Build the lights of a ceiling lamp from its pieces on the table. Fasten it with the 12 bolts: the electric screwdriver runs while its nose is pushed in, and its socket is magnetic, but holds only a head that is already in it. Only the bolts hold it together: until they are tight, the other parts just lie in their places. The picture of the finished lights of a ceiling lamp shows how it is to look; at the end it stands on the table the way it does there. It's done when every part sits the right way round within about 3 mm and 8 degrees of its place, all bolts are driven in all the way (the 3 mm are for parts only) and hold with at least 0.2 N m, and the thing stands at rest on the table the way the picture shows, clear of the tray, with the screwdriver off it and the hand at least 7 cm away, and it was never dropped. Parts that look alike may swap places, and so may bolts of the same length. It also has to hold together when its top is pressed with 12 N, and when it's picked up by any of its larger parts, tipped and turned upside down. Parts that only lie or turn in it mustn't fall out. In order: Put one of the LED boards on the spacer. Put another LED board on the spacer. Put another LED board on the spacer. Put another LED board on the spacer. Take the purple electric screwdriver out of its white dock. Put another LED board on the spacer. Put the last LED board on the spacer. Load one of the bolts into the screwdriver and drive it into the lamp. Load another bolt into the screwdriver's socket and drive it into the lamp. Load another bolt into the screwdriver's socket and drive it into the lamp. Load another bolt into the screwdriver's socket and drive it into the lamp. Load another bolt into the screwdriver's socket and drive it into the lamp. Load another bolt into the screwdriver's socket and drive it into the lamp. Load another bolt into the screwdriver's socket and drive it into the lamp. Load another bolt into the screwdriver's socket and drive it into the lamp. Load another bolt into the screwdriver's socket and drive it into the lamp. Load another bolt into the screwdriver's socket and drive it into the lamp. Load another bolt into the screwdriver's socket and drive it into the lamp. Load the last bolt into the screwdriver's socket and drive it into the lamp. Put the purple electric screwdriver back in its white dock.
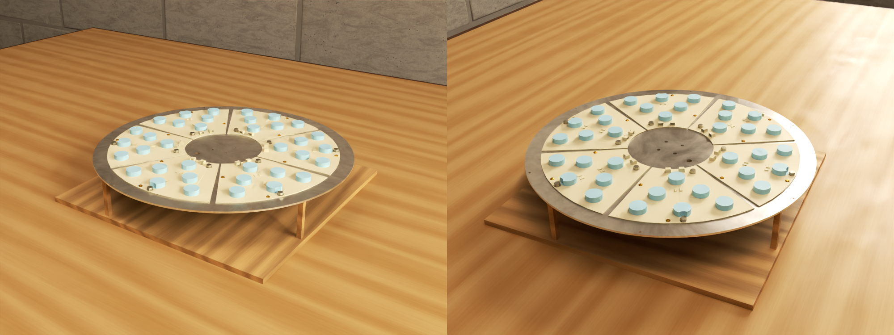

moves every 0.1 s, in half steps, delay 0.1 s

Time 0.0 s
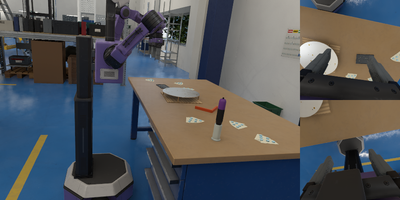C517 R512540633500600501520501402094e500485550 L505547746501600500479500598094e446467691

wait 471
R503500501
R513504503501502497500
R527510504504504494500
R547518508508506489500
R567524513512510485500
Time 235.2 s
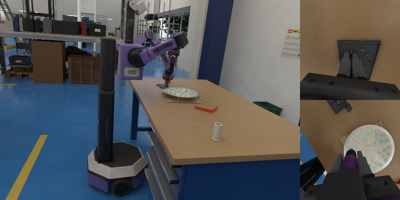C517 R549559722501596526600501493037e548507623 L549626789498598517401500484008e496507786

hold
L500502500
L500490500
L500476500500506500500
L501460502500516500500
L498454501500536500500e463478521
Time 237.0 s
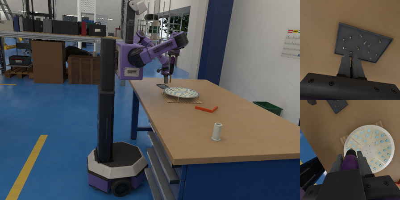C517 R550559722501596526600501493037e548507623 L548618790516598506464500593008e474513805

L493500499500608500500e462548530
L495500498499608498500
L492500497500608500500
L490500498500608500500
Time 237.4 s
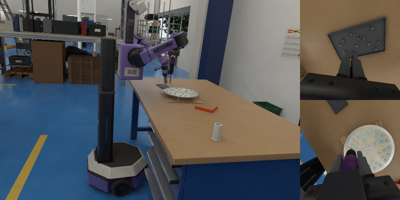C517 R550559722501596526600501493037e548507623 L546617790517598495526501597008e466521810

L490500498500608500500
L490500498500608500500e494532510
L489500501500608500500
L489502501500608500500
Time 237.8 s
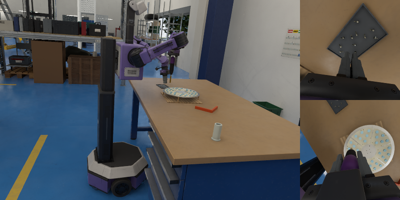C517 R550559722501596526600501493037e548507623 L545617790512598488568500573008e465524812

L487504502500608500500
L489504501499608498500
L487506502499608498500
L487510502500604500500
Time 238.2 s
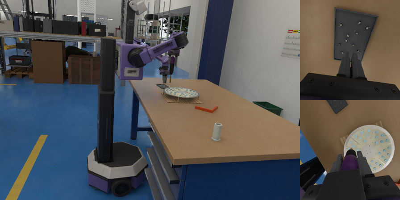C517 R550559722501596526600501493037e548507623 L544618791504598483597500526008e466527812

L488516504500600500500e521520498
L490522503500586500500
L494528501500562500500
L496528500500538500500
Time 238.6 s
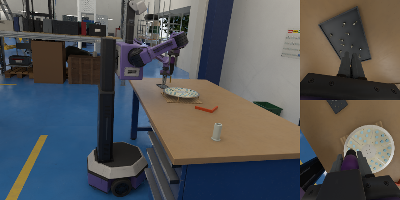C517 R550559722501596526600501493037e548506623 L542620791495598483596500474008e469530812

hold
L498510501
hold
hold
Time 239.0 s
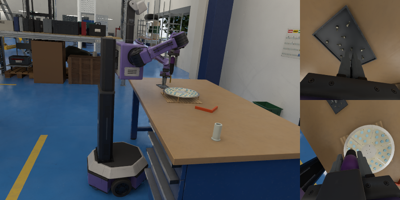C517 R550559722501596526600501493037e548506623 L542623791493598484591500458008e471532811

L500500500500500500500
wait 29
L500506500
L500512500
L499516498
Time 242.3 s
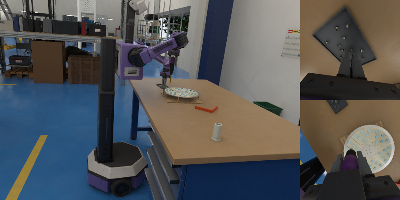C517 R550559722501596526600501493037e548506623 L542624791493598484591500458008e472532811

L499516498
L499514498
hold
L500506500
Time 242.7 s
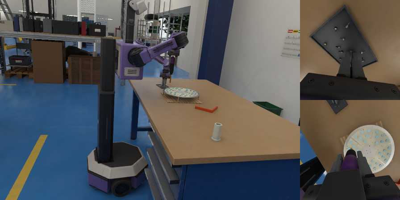C517 R550559722501596526600501493037e548506623 L542626791492598484591500458008e472532811

hold
hold
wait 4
L500500500500500500492
hold
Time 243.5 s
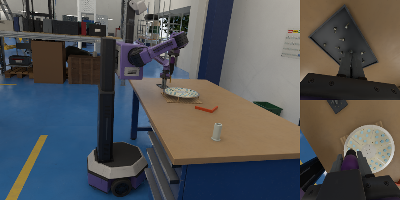C517 R549559722501596526600501493037e548506623 L542627791493598484591500458008e473533811

hold
hold
hold
hold
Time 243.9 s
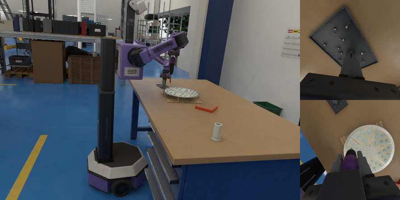C517 R550559722501596526600501493037e548506623 L542627791492598484591500458002e473533811

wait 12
L499492498
L499480498
L500454496502496499500
L499430494504490498500
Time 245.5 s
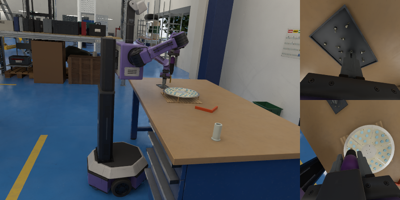C517 R550559722501596526600501493037e548506623 L542624791493598484591500458002e472532811

L497428481513468496500
L495440469523444493500e478462500
L493462459533424495500
L489480456538414496500
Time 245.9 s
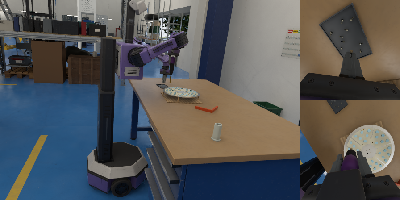C517 R549559722501596526600501493037e548506623 L542616788497599490597500474002e469527812

L488490454540410500500
L486494454542408504500e567438451
L482496451542406508500
L478496451540406513500
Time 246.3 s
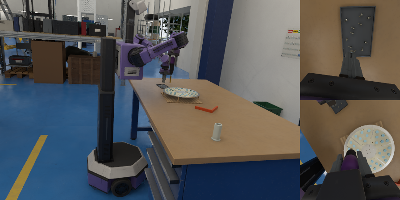C517 R550559722501596526600501493037e548507623 L539614781495599512597501526002e477517805

L474496448538406519500e600444410
L473496446536406522500
L472496445533406526500
L471498443530406529500e588488407
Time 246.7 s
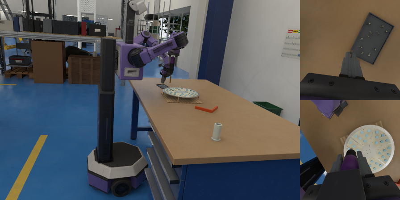C517 R550559722501596526600501493037e548507623 L536613774479595523577501564002e488511795

L472494440526406534500
L472494436521406537500
L473494433515406539500
L478492428509406540500e546532457
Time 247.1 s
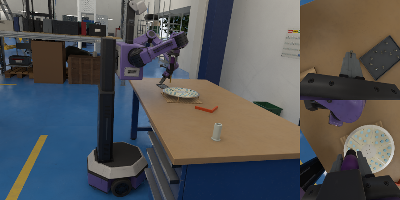C517 R550559722501596526600501493037e548506623 L531612763449584517532501595002e503510779

L478492426505406542500
L479492423499406543500
L481492422495406543500
L483490421489406541500e504540525
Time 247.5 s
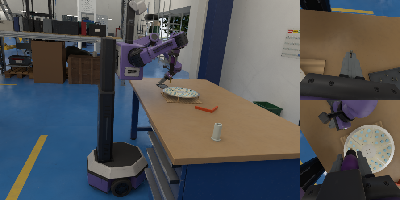C517 R550559722501596526600501493037e548506623 L528611752430571488484501599002e508515776

L488490423484406539500
L491490424480406537500
L494490429476412532500
L496490435476418528500
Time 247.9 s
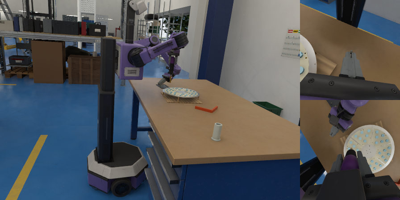C517 R550559722501596526600501493037e548506623 L526610741431556454445501583002e507519780

L498492447479432521500
L499494458483446515500
L500496473487464509500
hold
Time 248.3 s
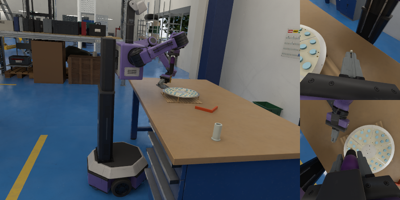C517 R550559722501596526600501493037e548506623 L526608733447543427419500559002e503522787

hold
hold
hold
hold
hold
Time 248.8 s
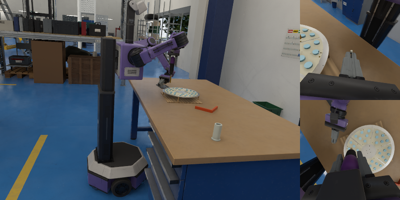C517 R550559722501596526600501493037e548506623 L527608732451540423416501554002e501523790

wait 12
R495498503
R486496507
R466496517
R440496532e491486536
R416498547499500498500
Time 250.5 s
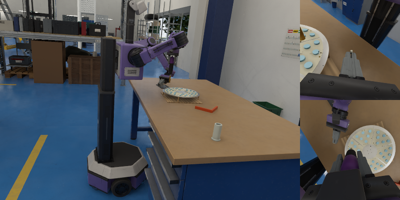C517 R547559723501596526600501493037e547506624 L527608732451540423416501554002e501523790

R395500559
R394504560
R408514553e480484566
R434520538
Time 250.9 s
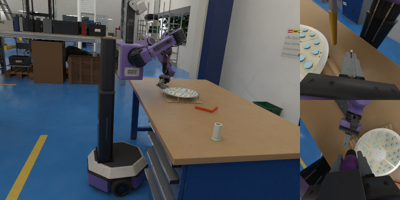C517 R531560733502597526600500493037e544501635 L526608732451540423416501554002e501523790

R461520520
R482514509
R492508502
R496504500498500501500 L499498498
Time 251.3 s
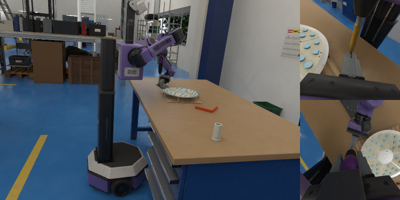C517 R526563735501597526600500493037e543501639 L527608732451540423416501554002e501523790

R497502499
hold
hold
hold
hold
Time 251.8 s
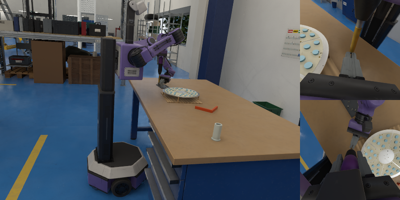C517 R526563735501597525600501493037e543501639 L527608732451540423416501554002e501523790

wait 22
R500500500
hold
R500502500
R500502500500502500500
R500500500502516499500
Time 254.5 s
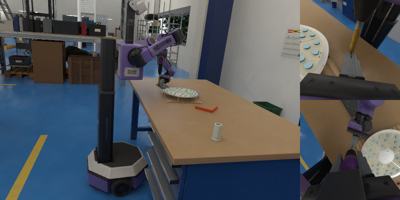C517 R526564735501597525600501493037e543502640 L527608732451540423416501554002e501523790

R501500502502532499500
R500500500502546499500
R499500498502552499500e470464511
R500500496502556499500
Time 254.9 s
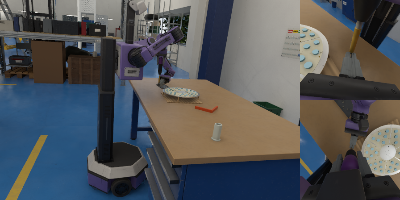C517 R527564735505597524598500478037e541499640 L527608732451540423416501554002e501523790

R504498494502556499500
R506498495500556500500
R507498496500556500500e465470515
R506498499499556498500
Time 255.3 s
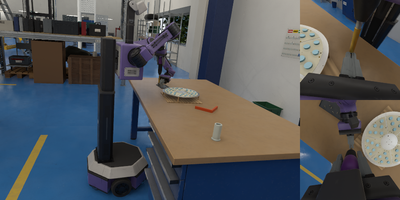C517 R527564735512597522587500451037e536493641 L527608732451540423416501554002e501523790

R505500502499556498500
R503500501499556498500
R499500498501556497500
R498498496501556497500e455472522
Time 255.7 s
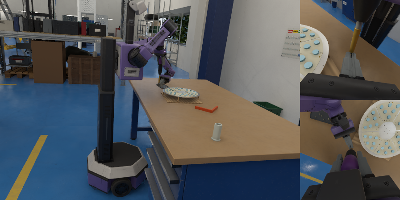C517 R528564735518597517569500428037e530489645 L527608732451540423416501554001e501523790

R499498494501556497500
R502498495502556499500
R504500494502556499500
R502500495502556499500e461484524
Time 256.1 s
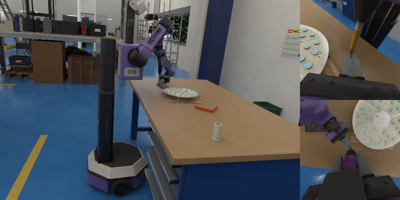C517 R529564734523597511545499411037e523485648 L526608732451540423416501554002e501523790

R502500495499552498500
R500500496499534498500
R499500498500512500500
R500500500500496500500
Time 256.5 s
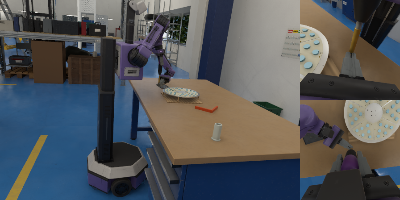C517 R529564734526596505522499402037e517482651 L527608732451541423416501554001e501523790

L500498500
hold
hold
hold
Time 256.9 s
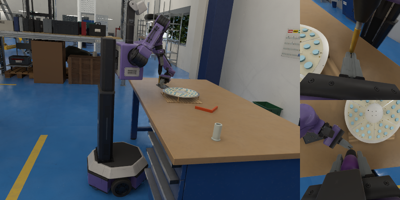C517 R529564734525597506525499403037e518482651 L527608732451540423416501554002e501523790

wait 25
R499500498500490500500
R499500498500476500500
R499500498500460500500
R500500500500450500500e541518475
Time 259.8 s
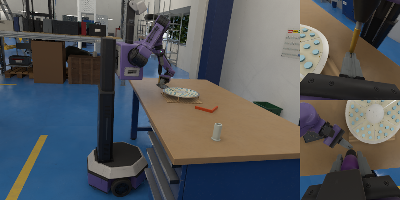C517 R529564734525597508531500405037e519483650 L527608732451540423416501554002e501523790

R501500502498446501500
R503500505498444501500
R501500506498444501500
R497500508500444500500
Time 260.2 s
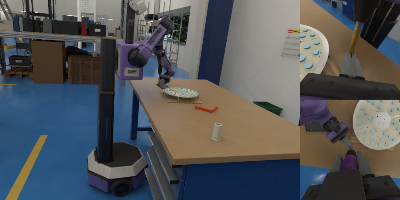C517 R529564734521597514556500417037e526486646 L527608732451541423416501554001e501523790

R494500505500444500500e543528483
R490500503500444500500
R491500500500444500500
R494498496501444502500
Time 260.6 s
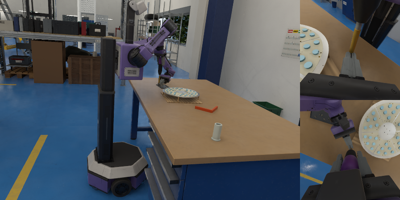C517 R528564735517597519577499437037e532490644 L526608732451540423416501554002e501523790

R496496497501444502500e545540478
R497496499500444504500
R498498501499444503500
R496498502499444503500
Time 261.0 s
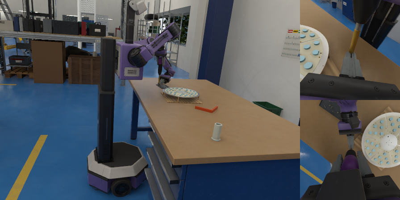C517 R527564735511597523591500459037e537494641 L526608732451540423416501554001e501523790

R496498502499444503500
R496498500499444503500
R496496500499458503500e524534495
R497498499501480502500
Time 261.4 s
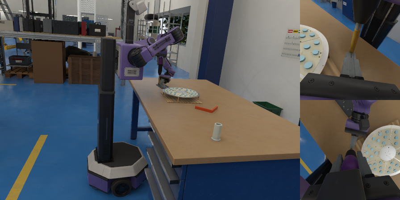C517 R526564735503597525599500487037e542500640 L526608732451540423416501554000e501523790

R497498499500498500500
R497498499500506500500
hold
hold
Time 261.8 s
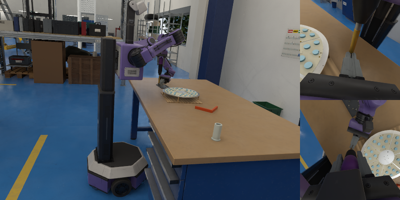C517 R526564735501597525600501495037e543502640 L527608732451540423416501554002e501523790

hold
hold
hold
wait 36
L500500500500500500514
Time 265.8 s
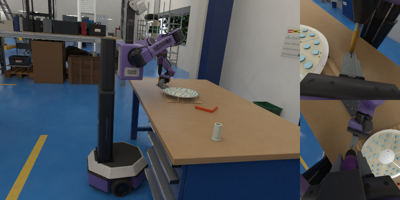C517 R526564735501597525600501493037e543502640 L527608732451540423416501554002e501523790

L500500500500500500509
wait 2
L500500500
L506502508
L513502522502502499500
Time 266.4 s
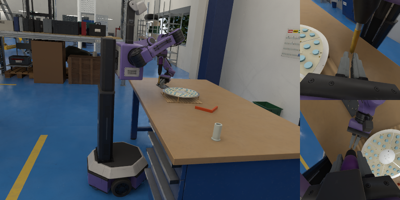C517 R526565735501597525600501493037e543502640 L527608732451540423416501554011e501523790

R501488497 L524508548512510492503
R508482494 L532512573525520483500
R527482478502500499500 L536516594541534466494
R551492459 L538518606554546453500
